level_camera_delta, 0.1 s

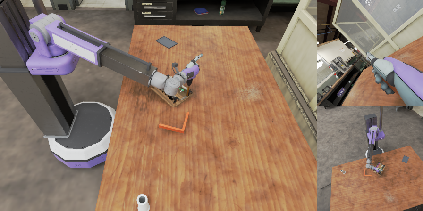R 167 678 916, -2 9 100, 100 -3 2, 0, tips 65 95 80, 22 31 63, 6 27 63, -11 29 68, -27 37 73. Base. Camera 1655, 0 75 66, 100 0 0

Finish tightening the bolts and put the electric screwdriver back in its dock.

R500504500501500500500t499501500i500501497m500503492r499501494l500499496 B500500500
